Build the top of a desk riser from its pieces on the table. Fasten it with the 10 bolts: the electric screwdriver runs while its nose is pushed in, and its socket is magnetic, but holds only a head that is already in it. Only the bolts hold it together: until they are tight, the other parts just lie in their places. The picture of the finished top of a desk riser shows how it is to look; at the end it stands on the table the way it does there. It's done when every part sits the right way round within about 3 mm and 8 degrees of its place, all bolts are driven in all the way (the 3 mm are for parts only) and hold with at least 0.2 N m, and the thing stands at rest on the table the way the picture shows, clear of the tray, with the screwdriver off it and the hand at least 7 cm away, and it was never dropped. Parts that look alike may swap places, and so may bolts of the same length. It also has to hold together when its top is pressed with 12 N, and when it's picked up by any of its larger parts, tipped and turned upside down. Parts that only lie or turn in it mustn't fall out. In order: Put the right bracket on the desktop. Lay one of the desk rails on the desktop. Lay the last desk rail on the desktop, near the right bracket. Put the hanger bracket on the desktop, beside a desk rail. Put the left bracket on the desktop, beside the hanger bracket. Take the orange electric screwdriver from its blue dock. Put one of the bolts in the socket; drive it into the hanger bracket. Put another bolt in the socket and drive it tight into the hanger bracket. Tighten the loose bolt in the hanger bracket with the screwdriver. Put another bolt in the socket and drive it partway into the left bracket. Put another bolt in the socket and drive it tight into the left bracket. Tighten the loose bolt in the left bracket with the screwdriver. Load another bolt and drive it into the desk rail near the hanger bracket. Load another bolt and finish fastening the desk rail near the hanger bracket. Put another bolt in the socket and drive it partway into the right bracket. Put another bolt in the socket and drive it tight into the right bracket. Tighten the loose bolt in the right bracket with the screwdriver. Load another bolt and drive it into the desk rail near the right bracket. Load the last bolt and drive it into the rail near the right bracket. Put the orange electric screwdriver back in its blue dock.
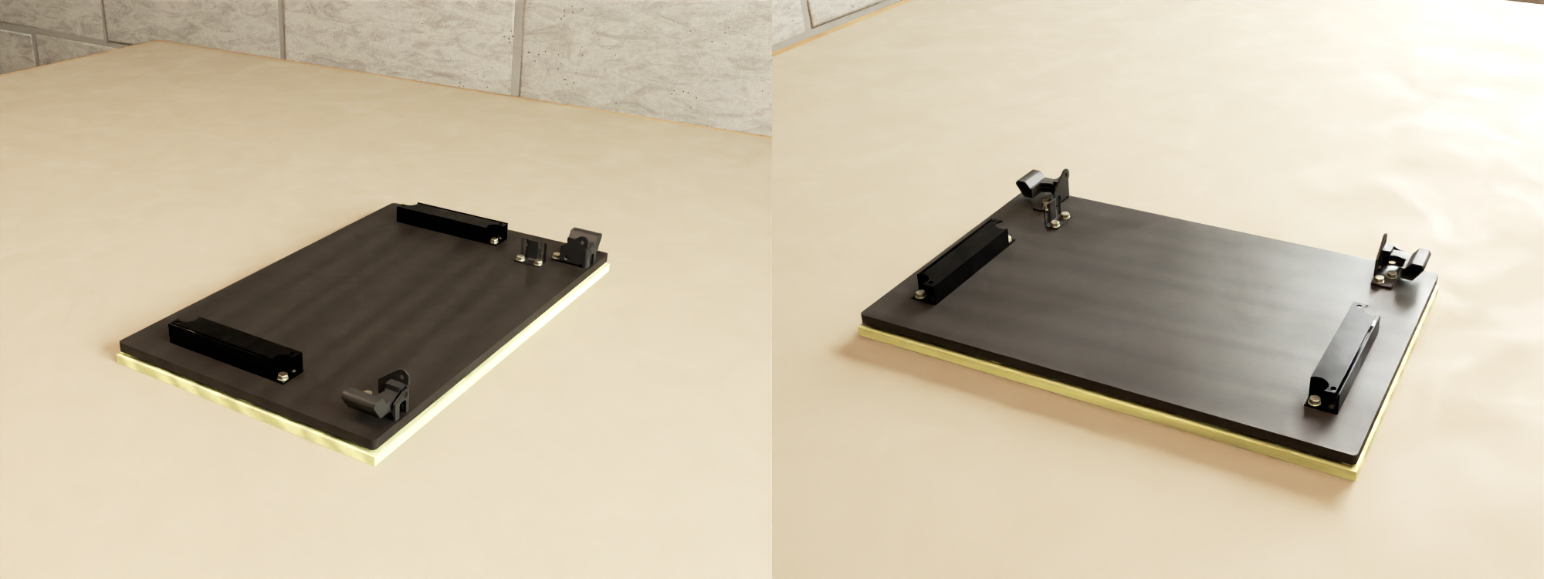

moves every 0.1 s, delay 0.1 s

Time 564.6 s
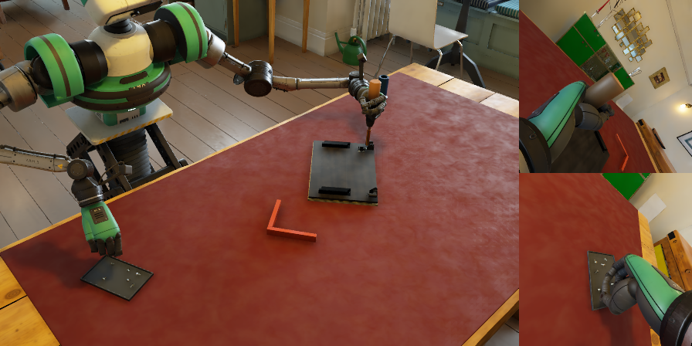C535 R414728491499600501552501415000t517541607i519550608m506544565r490542558l478541552e318660520 L583690607450497413413501550000t514453621i523456623m505454623r491466566l479464566e502692665

L502504501
L503502500
L503501500t500482491
L502500500
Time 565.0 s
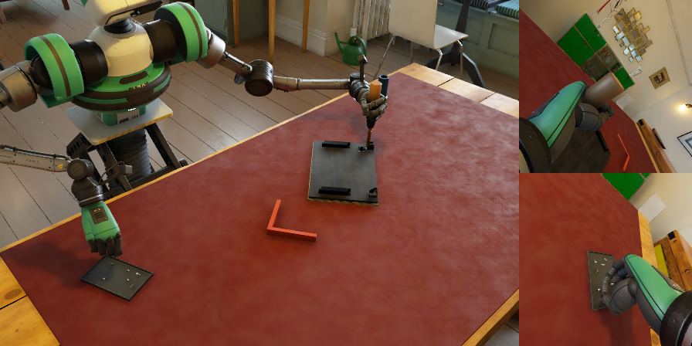C535 R414728491499600501552501415000t517541607i519550608m506544565r490542558l478541552e318660520 L584692608450497413413501550000t514453621i523456623m505454623r491466566l479464566e503691664

hold
hold
hold
L499499501
L498499500
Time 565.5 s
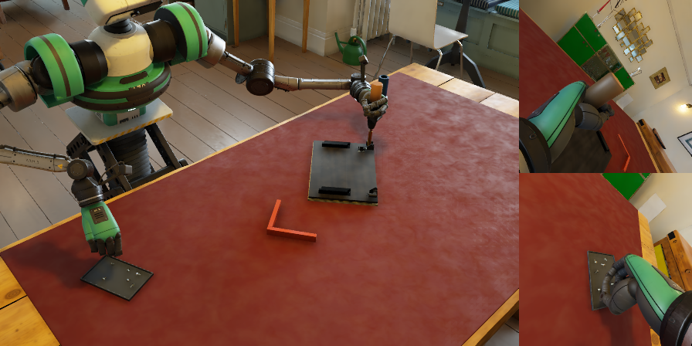C535 R414728491499600501552501415000t517541607i519550608m506544565r490542558l478541552e318660520 L584692608450497413413501550000t514453621i523456623m505454623r491466566l479464566e504691664

hold
L499499499
hold
hold
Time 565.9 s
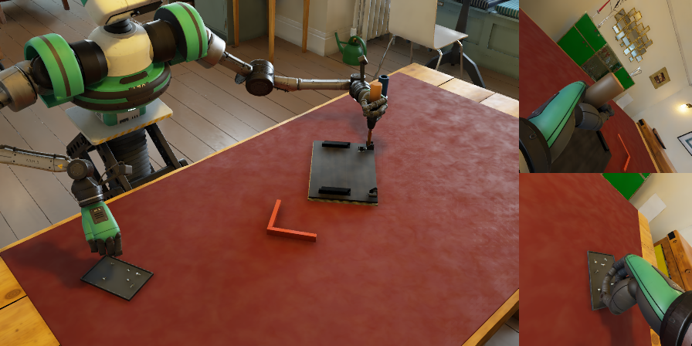C535 R414728491499600501552501415000t517541607i519550608m506544565r490542558l478541552e318660520 L584692608450497413413501550000t514453621i523456623m505454623r491466566l479464566e503691664

L500499500
L501499500
hold
L500500501
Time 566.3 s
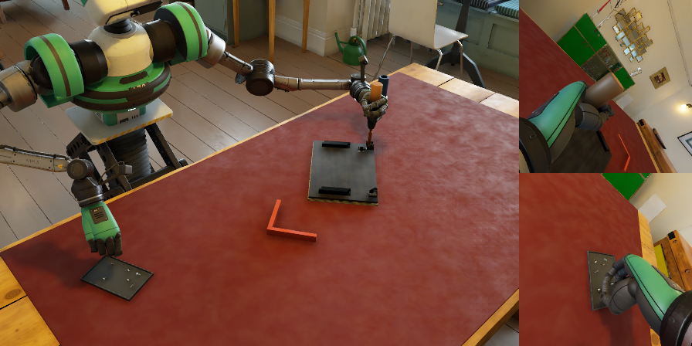C535 R414728491499600501552501415000t517541607i519550608m506544565r490542558l478541552e318660520 L584692608450497413413501550000t514453621i523456623m505454623r491466566l479464566e504691664

hold
hold
hold
hold
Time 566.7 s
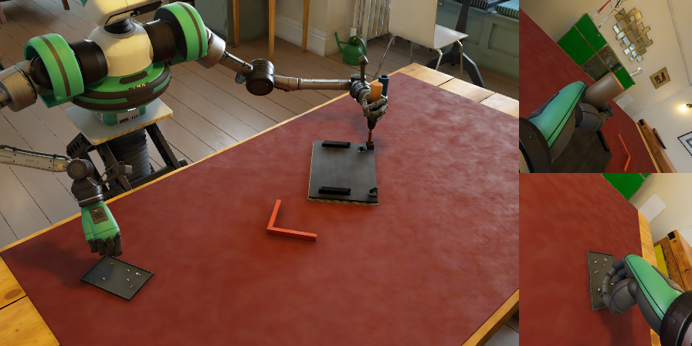C535 R414728491499600501552501415000t517541607i519550608m506544565r490542558l478541552e318660520 L584692608450497413413501550000t514453621i523456623m505454623r491466566l479464566e504691664

hold
hold
hold
hold
